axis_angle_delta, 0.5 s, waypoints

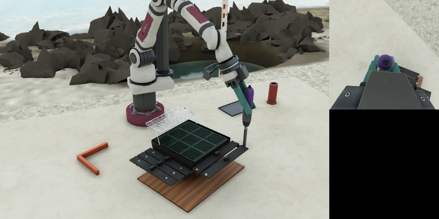R 474 237 241, 36 36 -86, 70 -71 -1, 29. Camera 1349 -300 773, -85 24 -47, 29 96 -3

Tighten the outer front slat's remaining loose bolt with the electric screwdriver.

position: -0.1 0.0 -0.5; rotation: -0.91 0.41 0.03 0.1; gripper: 0.0
